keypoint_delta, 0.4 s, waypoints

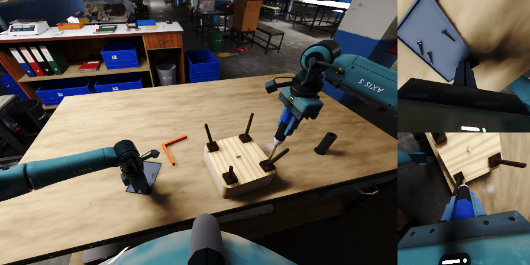R 268 335 383, -1 100 0, -14 0 99, 31. L -213 582 314, 0 100 0, 53 0 -85, 2. Base. Head 2 43. Camera 598, 0 68 73, 100 0 0

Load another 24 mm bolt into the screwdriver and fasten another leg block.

R500506500496500531504500469 L500501501502500495497500503 B500500500 E501500
